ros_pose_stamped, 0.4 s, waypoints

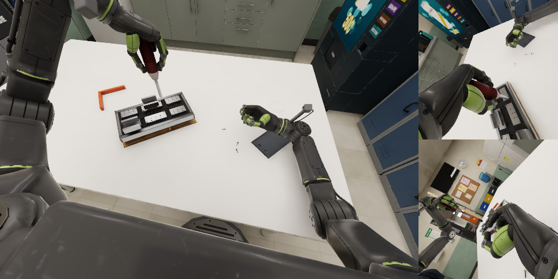R 488 -20 141, -55 81 21, 82 57 -2, 3, tips 18 34 106, 19 60 108, 7 44 74, -10 40 66, -21 39 60. L 477 260 304, 0 4 -100, -63 78 3, 27, tips 15 -22 124, 23 -63 125, 7 -64 125, -10 -43 57, -22 -42 51. Base. Head 12 56. Camera 93 16 559, 55 11 -83, 21 -98 0
right_pose: {position: {x: 0.4880, y: -0.0203, z: 0.1412}, orientation: {x: -0.301, y: -0.554, z: -0.354, w: 0.691}}
right_gripper: {position: 0.0028}
right_thumb: {thumb_x: 0.0176, thumb_y: 0.0340, thumb_z: 0.1060}
right_index: {index_x: 0.0185, index_y: 0.0596, index_z: 0.1077}
right_middle: {middle_x: 0.0066, middle_y: 0.0438, middle_z: 0.0738}
right_ring: {ring_x: -0.0101, ring_y: 0.0399, ring_z: 0.0661}
right_little: {little_x: -0.0214, little_y: 0.0392, little_z: 0.0595}
left_pose: {position: {x: 0.4766, y: 0.2605, z: 0.3036}, orientation: {x: -0.335, y: 0.942, z: 0.020, w: 0.005}}
left_gripper: {position: 0.0266}
left_thumb: {thumb_x: 0.0150, thumb_y: -0.0222, thumb_z: 0.1239}
left_index: {index_x: 0.0230, index_y: -0.0634, index_z: 0.1253}
left_middle: {middle_x: 0.0069, middle_y: -0.0643, middle_z: 0.1255}
left_ring: {ring_x: -0.0101, ring_y: -0.0426, ring_z: 0.0566}
left_little: {little_x: -0.0218, little_y: -0.0417, little_z: 0.0509}
base: {forward: 0.0000, left: 0.0000, turn_left: 0.000}
head: {pan: 0.207, tilt: 0.971}

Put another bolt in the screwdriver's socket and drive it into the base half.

right_pose: {position: {x: 0.4860, y: -0.0209, z: 0.1409}, orientation: {x: -0.328, y: -0.571, z: -0.331, w: 0.676}}
right_gripper: {position: 0.0043}
right_thumb: {thumb_x: 0.0176, thumb_y: 0.0330, thumb_z: 0.1059}
right_index: {index_x: 0.0175, index_y: 0.0606, index_z: 0.1077}
right_middle: {middle_x: 0.0066, middle_y: 0.0440, middle_z: 0.0738}
right_ring: {ring_x: -0.0101, ring_y: 0.0398, ring_z: 0.0661}
right_little: {little_x: -0.0214, little_y: 0.0395, little_z: 0.0598}
left_pose: {position: {x: 0.4765, y: 0.2604, z: 0.3046}, orientation: {x: -0.334, y: 0.942, z: 0.020, w: 0.005}}
left_gripper: {position: 0.0119}
left_thumb: {thumb_x: 0.0152, thumb_y: -0.0373, thumb_z: 0.1208}
left_index: {index_x: 0.0219, index_y: -0.0563, index_z: 0.1233}
left_middle: {middle_x: 0.0058, middle_y: -0.0568, middle_z: 0.1218}
left_ring: {ring_x: -0.0099, ring_y: -0.0420, ring_z: 0.0564}
left_little: {little_x: -0.0212, little_y: -0.0410, little_z: 0.0513}
base: {forward: 0.0000, left: -0.0001, turn_left: 0.000}
